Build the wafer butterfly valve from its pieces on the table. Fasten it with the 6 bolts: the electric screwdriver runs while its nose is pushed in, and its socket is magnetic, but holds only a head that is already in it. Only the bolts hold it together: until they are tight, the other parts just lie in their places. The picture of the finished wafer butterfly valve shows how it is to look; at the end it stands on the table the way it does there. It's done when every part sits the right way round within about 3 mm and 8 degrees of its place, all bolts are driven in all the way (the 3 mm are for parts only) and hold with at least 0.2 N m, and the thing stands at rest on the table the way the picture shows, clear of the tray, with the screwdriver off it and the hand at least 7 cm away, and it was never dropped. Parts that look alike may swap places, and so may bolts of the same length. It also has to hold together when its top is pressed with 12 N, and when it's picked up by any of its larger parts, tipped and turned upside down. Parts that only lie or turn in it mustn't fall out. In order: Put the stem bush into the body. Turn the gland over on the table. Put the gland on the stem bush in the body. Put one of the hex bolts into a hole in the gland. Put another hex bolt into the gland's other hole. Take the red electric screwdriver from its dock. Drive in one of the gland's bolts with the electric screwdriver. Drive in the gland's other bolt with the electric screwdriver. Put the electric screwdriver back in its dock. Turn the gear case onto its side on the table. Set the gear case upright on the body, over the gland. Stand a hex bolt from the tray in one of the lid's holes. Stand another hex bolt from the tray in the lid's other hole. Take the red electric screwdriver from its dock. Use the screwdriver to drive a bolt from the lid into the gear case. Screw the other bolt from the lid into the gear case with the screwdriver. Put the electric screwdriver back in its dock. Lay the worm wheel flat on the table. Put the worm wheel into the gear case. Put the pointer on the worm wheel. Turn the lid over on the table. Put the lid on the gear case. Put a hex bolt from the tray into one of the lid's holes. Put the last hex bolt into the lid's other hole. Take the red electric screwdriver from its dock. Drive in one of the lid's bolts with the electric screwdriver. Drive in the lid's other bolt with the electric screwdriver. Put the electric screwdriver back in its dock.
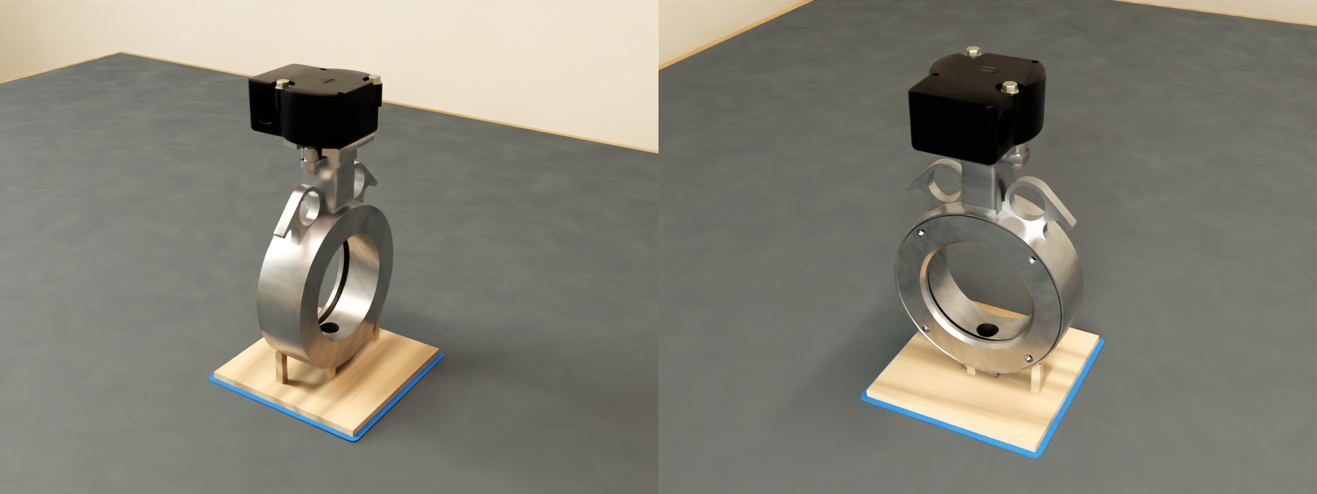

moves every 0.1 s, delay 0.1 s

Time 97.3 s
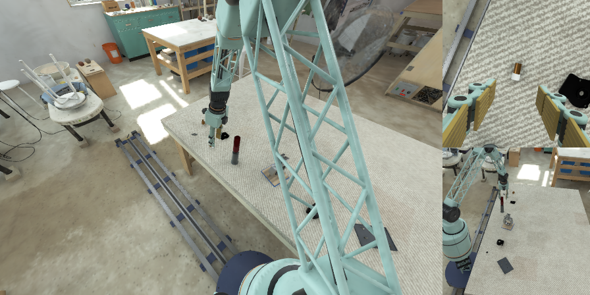C550 R488682420493600503549501587067e513499355 E512550

hold
hold
hold
hold
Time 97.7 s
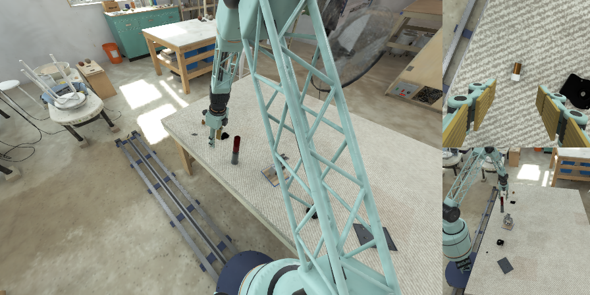C550 R488684420492600504549500587067e513500357 E512550

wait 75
R500501500500500500484
R499508499500501500500
R498516498500502500469
R499520497500503500500
R500519497501504500486
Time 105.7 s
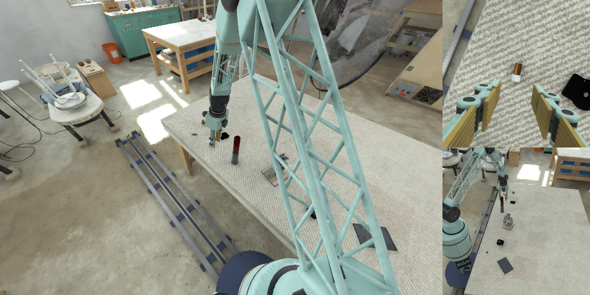C550 R487687420493600504550500587044e512502358 E512550

R500515498501504500500
R499511499
R500508500
R500507500
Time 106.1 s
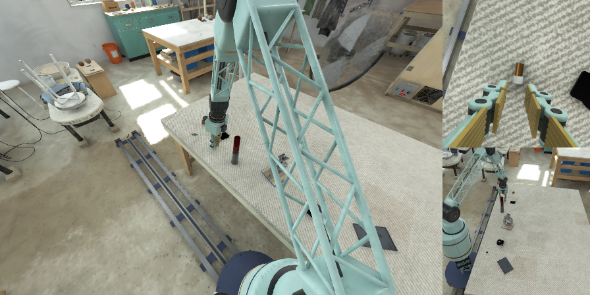C550 R487694419493600505554500584030e510506361 E512550

R500506500
R500504500
R500503501
R500502501
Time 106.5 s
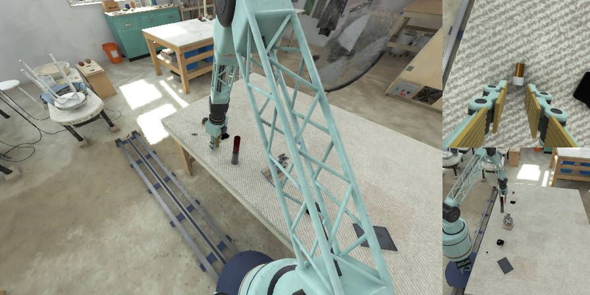C550 R487697418493600505554500584030e510508362 E512550

R500502501
R500502500
hold
R500502500
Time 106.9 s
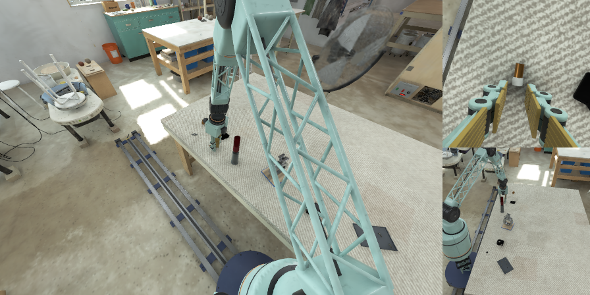C550 R487698419493600505554500584030e510509363 E512550

hold
hold
hold
hold
hold
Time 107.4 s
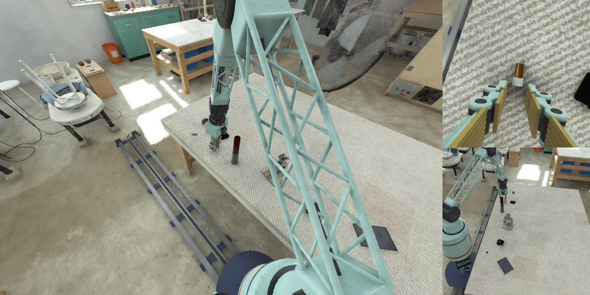C550 R487698419493600505554500584030e510510363 E512550

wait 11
R500500500500501500479
hold
hold
hold
hold
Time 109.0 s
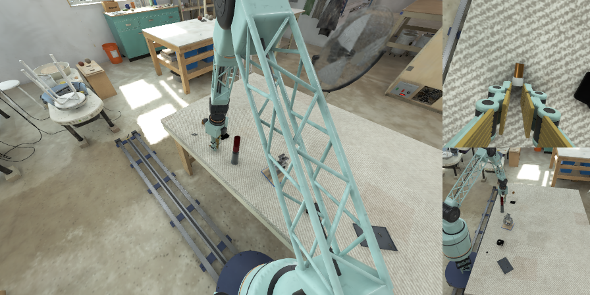C550 R487698419493600505555500584016e510510363 E512550

hold
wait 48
R500497500
R500489500
R500478500500501500500
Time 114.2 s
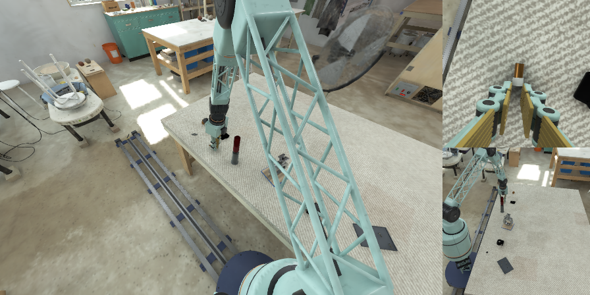C550 R487697419493600505555500584016e510509362 E512550

R500466499497504500500
R499459499494508500500
R497457499491511500500
R497459498489513500500
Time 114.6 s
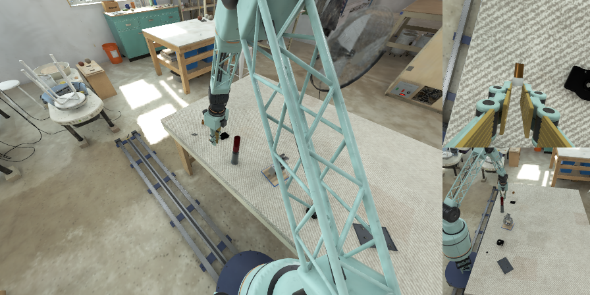C550 R487682419493600502562503579016e512500357 E512550

R499465499488515500500
R501469499488515501500
R504472500488515501500
R507472500488515501500
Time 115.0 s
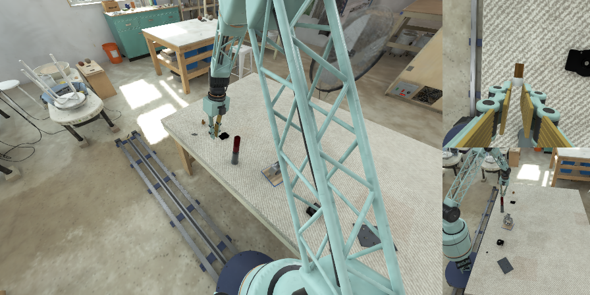C550 R487666418491599488578514562016e515495353 E512550

R511474500488515501500
R515476500488515502500
R518479500488514502500
R521482500488514502500
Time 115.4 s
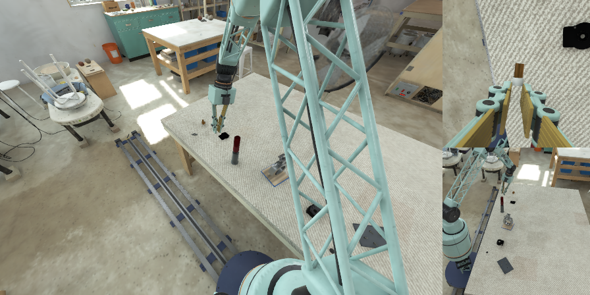C550 R492655418486596475589523539016e522494354 E512550

R524485499488515502500
R526487499488515502500
R526489499487514502500
R526490500487514502500
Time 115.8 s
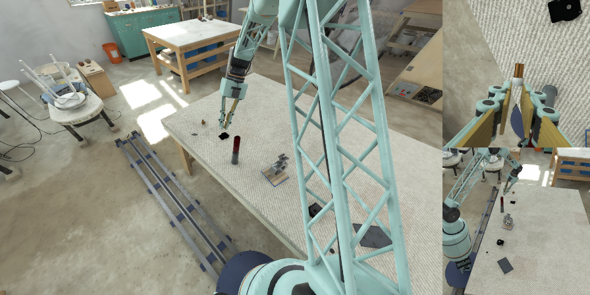C550 R502648418477591465594530515016e532496358 E512550

R527490500487514502500
R528490499488514502500
R528491498488514503500
R528491497487514503500
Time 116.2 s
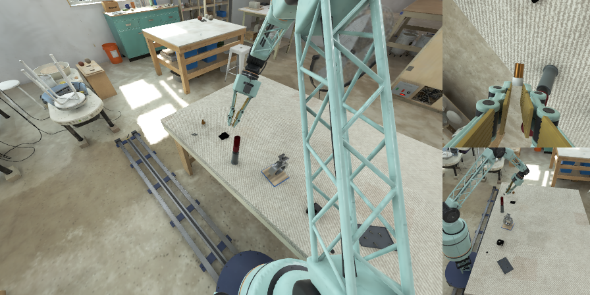C550 R514643418466583456594532489016e544500362 E512550

R529492496487514503500
R528494494487514504500
R528496492487514504500
R527497490487513504500
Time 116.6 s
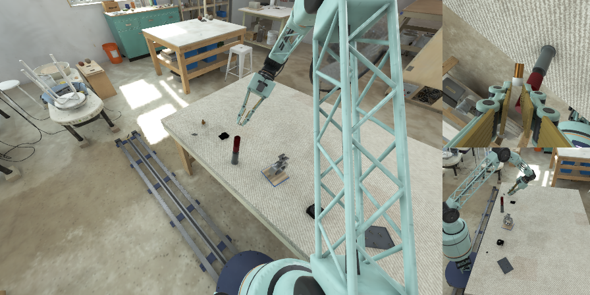C550 R526640416452573451587532463016e558504365 E512550

R527498487487513504500
R526499484487513504500
R524501482488512505500
R524501480488512505500
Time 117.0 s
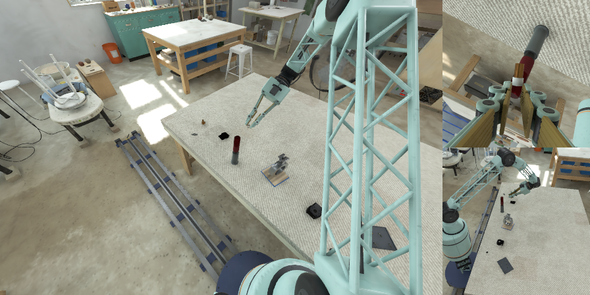C550 R538639410438561450576528441016e573508366 E512550

R524501480487512505500
R525502480487512506500
R525503479487511506500
R526503478487511507500
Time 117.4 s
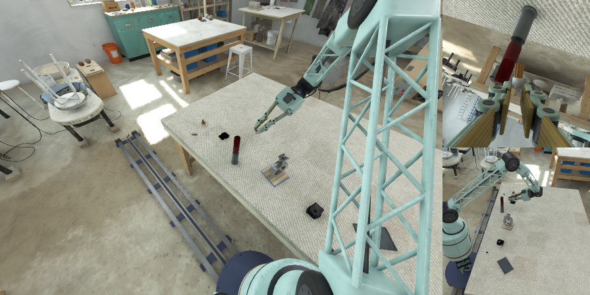C550 R549640401425546453560521423016e588511365 E512550

R525503478488511507500
R526503478488511507500
R527504478488510507500
R529504477488510508500
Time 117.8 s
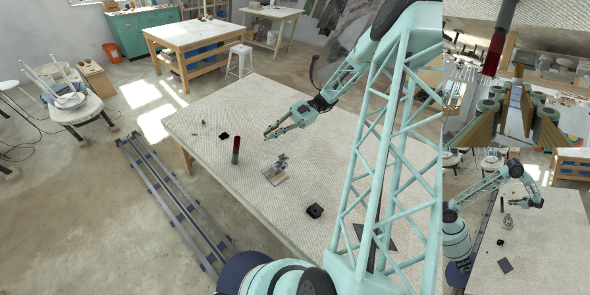C550 R560641391413530462543511411016e605517363 E512550

R530504473488509509500
R531505471489508509500
R531506471491506506500
R529508474494503504500
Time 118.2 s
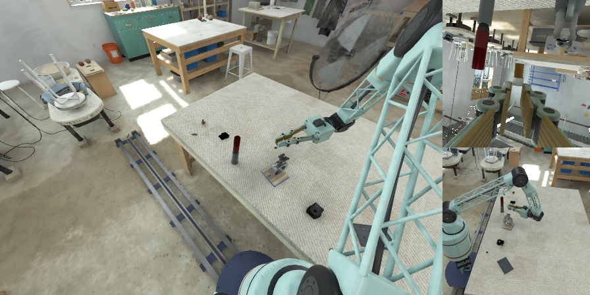C550 R573643379405513472528500404016e624526359 E512550

R522509479498500502500
R514510485
R506510492
R502509498500498499500
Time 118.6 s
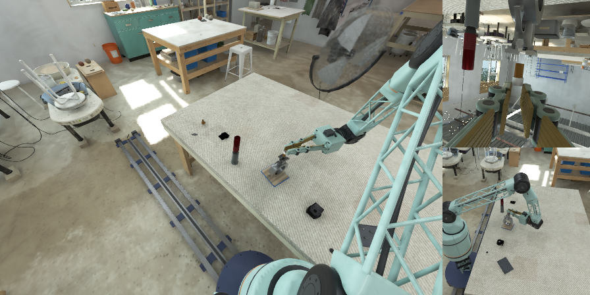C550 R582647371404508475525498403016e636531354 E512550

hold
hold
R500500500
hold
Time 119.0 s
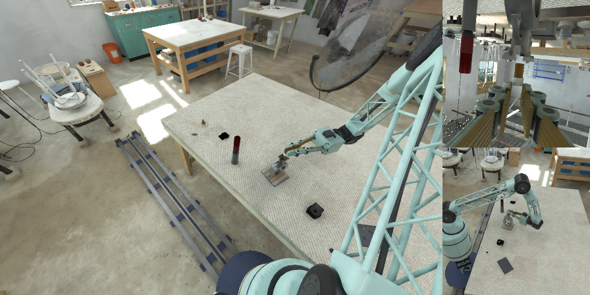C550 R582649371404509473527498404016e636533355 E512550

hold
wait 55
R500503500
R499505500
R499505501500501500500
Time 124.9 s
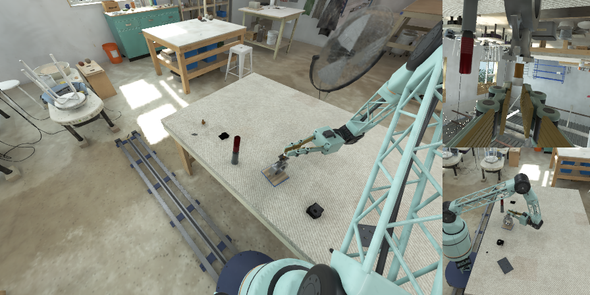C550 R582649371404509473527498404016e636533355 E512550

R499504501
R500503500500501500500
R500502500
hold
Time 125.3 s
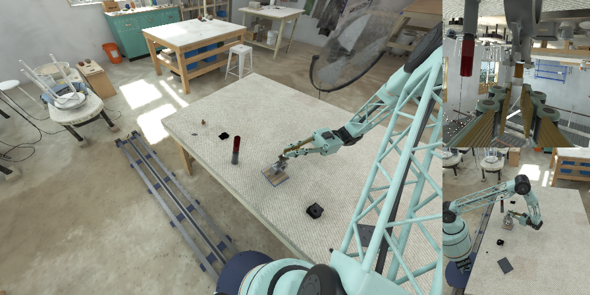C550 R582651371404509474526498403016e637535356 E512550

R500501500
hold
R500501500
R500501500
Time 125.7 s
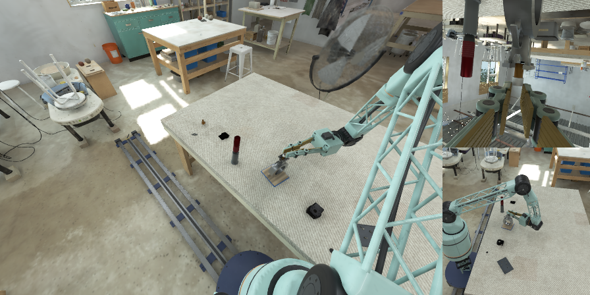C550 R582652371404509474525498403016e637535356 E512550

hold
hold
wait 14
R501501500
R501502501500499500500
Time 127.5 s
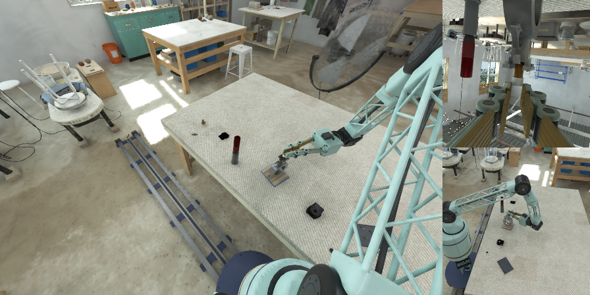C550 R582652371404509474525498403016e637535356 E512550

R501502501
hold
R500501500
hold
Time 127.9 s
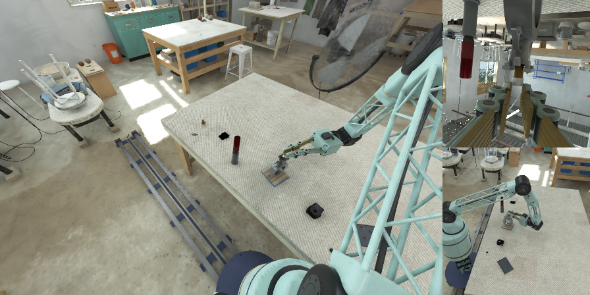C550 R582653371404509473526498404016e637536356 E512550

R500502500
R500502500
R500502500
R500502500
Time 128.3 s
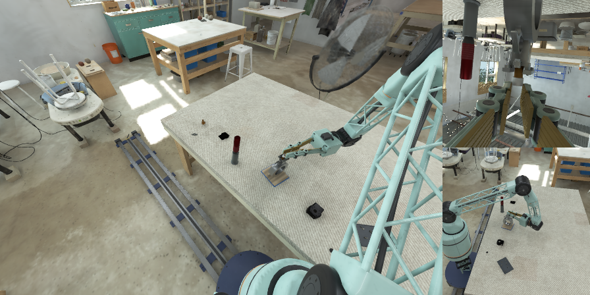C550 R582653371404509474526498404016e637537356 E512550

R500504500
R500505500
R500505500
R500504500
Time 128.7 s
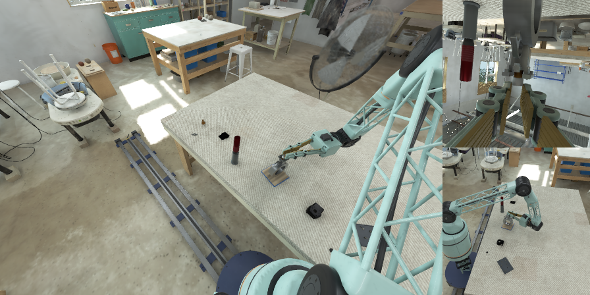C550 R582655371404509474526498404016e637538357 E512550

R500503500
R500502500
hold
R500501500
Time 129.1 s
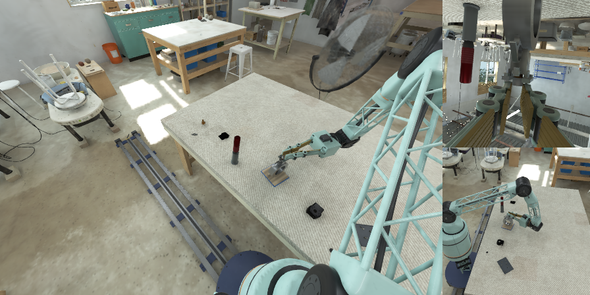C550 R582656371404509474526498404016e638539357 E512550

R500502501
R500502501
R500500500
hold
hold
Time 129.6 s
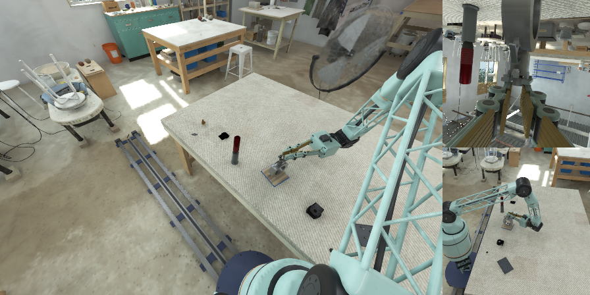C550 R582657371404509473527497404016e638540357 E512550

R500500501
hold
hold
hold
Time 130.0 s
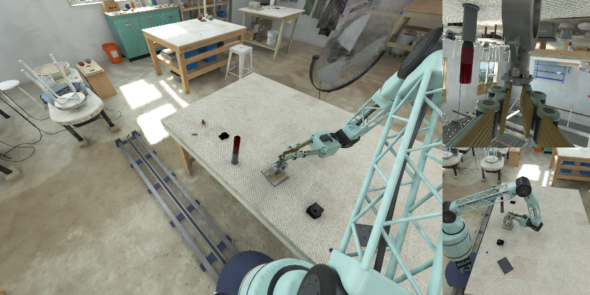C550 R582656371404509473527497404016e638540357 E512550

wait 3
R499501500
R499502500
R499501501
hold
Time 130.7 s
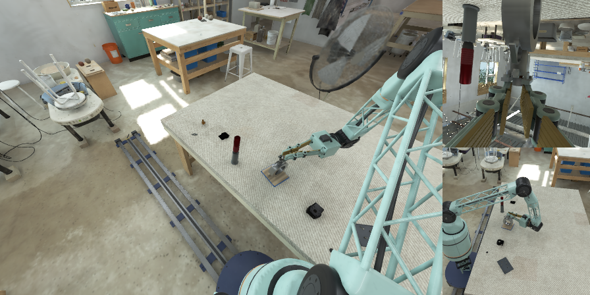C550 R582657371404509473526497404016e638540357 E512550

hold
R499500500
hold
hold
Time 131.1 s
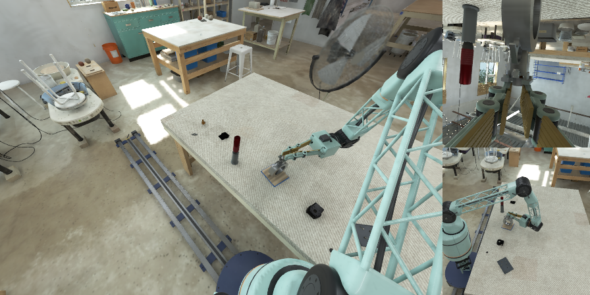C550 R582657371404509473526497404016e637540358 E512550

R500500500
R500500501
hold
hold
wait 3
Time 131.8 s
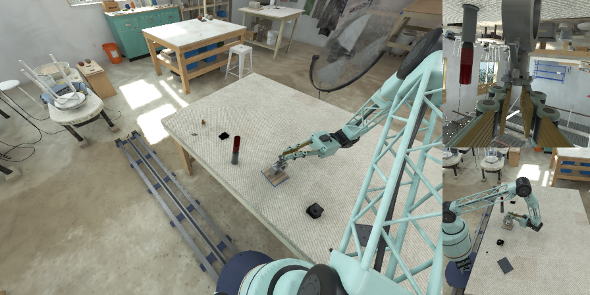C550 R582657371404509473527497404016e638540358 E512550

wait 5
R500500500500500500515
R500500500500500500511
hold
hold
hold
hold
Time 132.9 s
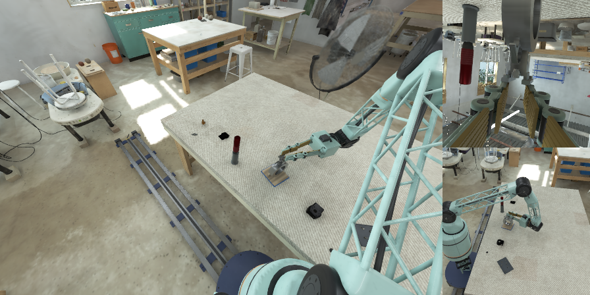C550 R582657371404509473527497404027e637540358 E512550

hold
hold
R501499501
R504496502
R507492502
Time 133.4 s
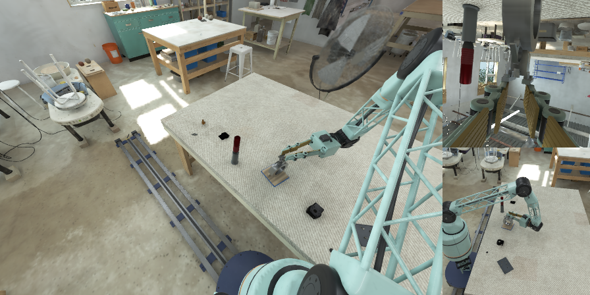C550 R582656372404509473527497404027e638540358 E512550

R510488503
R511487504
R509490503
R505494501
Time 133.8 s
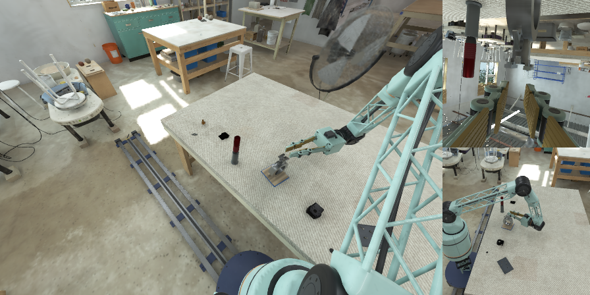C550 R586652373404509473526497404027e638537355 E512550

hold
R501499500
hold
R500500500
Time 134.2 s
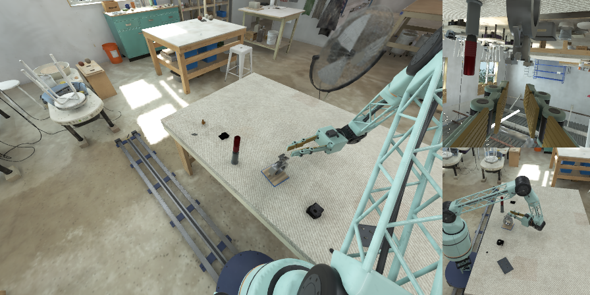C550 R588650373404509473526497404027e639536355 E512550

hold
hold
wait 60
R496497504
R490492510501500500504
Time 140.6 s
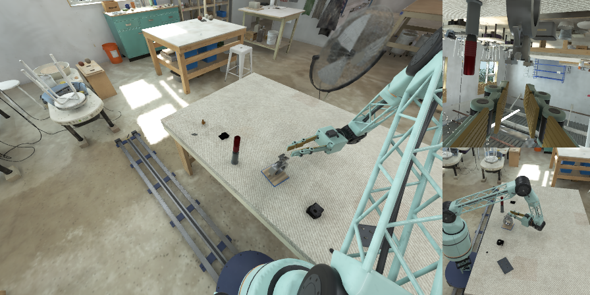C550 R587650373404509473526497404027e639536355 E512550

R479491518503499499500
R470493526507497499500
R465495532512493499500
R464496535517490498504
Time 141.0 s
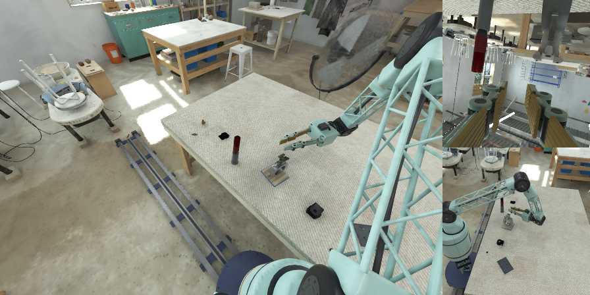C550 R577647382405512470530504405031e630533359 E512550

R465496533520489498500
R468497529522488499504
R471497527523487500500
R471496526523486501504
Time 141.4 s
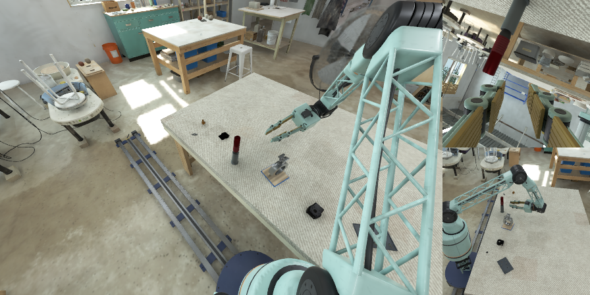C550 R563645396413525457549531418038e611529367 E512550

R471496526522486501500
R471497526521485502504
R472496525521484503500
R473497524521484503504
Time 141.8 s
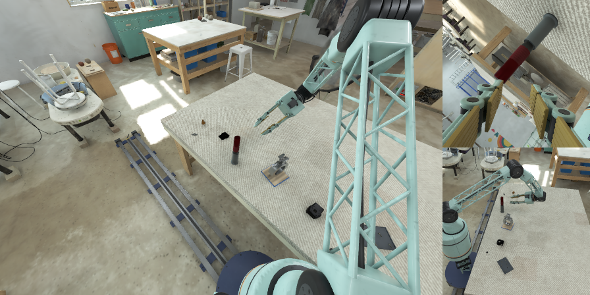C550 R550643408424539448564555447045e593526372 E512550

R473496524520484503500
R472496525520483503504
R472497526520482504500
R473497526519482505504
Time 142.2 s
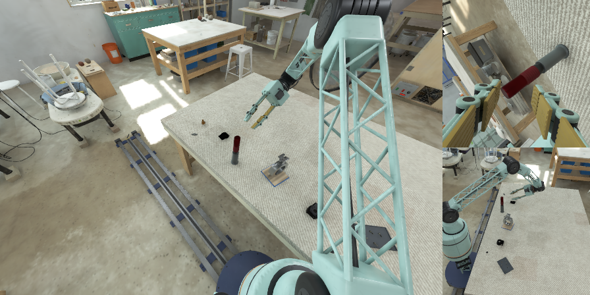C550 R538642419437552442571569485052e577525376 E512550

R474498525518482505500
R474497524517481505504
R473497523517481505500
R472499523517480505504
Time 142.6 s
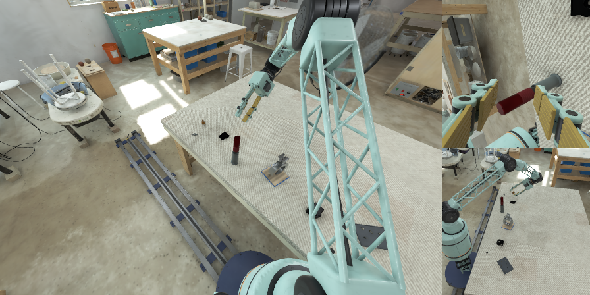C550 R526640430450563440563573525059e563526379 E512550

R471500520516480506500
R470501519516480506503
R470503518516479506500
R468503516515478505504
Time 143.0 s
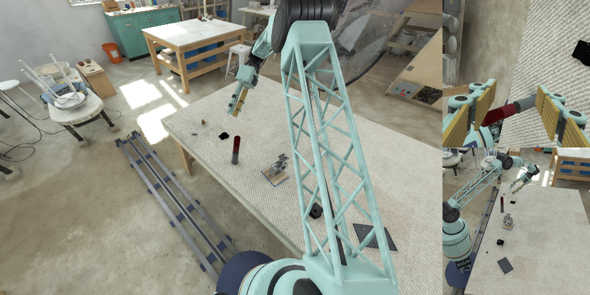C550 R513640439463573443543568559065e549528380 E512550

R468505514514478505500
R468505512514478506504
R468505510514478506500
R468506509514478505503
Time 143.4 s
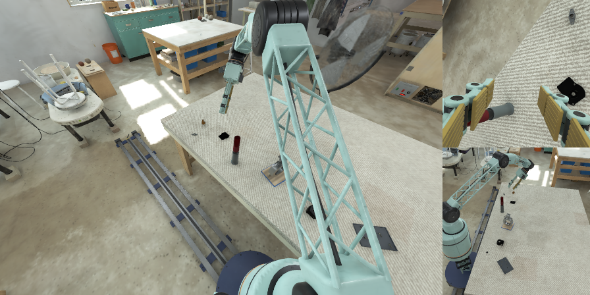C550 R499642445475582448512556582073e534530380 E512550

R468508508513477505500
R468509508513477505504
R469509508512477505500
R469507507512477504503
